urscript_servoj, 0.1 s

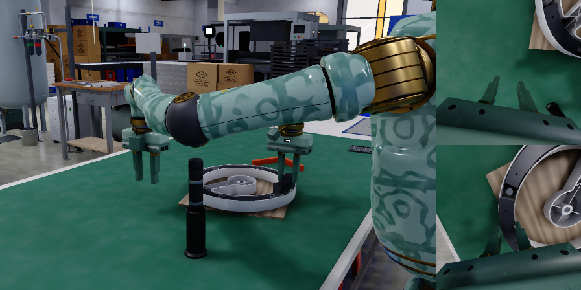R joints 81 11 -85 100 110 -116 17, 420 15 75, -1 0 -100, 94 34 -1, 28. L joints 79 39 -62 65 108 -117 -9, 612 341 97, -1 1 -100, -93 -36 1, 38. Torso joints 258. Base. Camera -174 830 417, 71 -66 -25, -68 -73 1
servoj([1.4064, 0.1886, -1.4757, 1.7465, 1.9146, -2.0287, 0.2893]) # right
rq_move(191) # right
servoj([1.3872, 0.6757, -1.0907, 1.1274, 1.8898, -2.0415, -0.1527]) # left
rq_move(168) # left
set_torso([0.258])
set_base([0.000, 0.000, 0.0000])

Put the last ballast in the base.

servoj([1.4027, 0.1815, -1.4812, 1.7307, 1.9143, -2.0275, 0.2910]) # right
rq_move(213) # right
servoj([1.3867, 0.6765, -1.0906, 1.1286, 1.8901, -2.0414, -0.1525]) # left
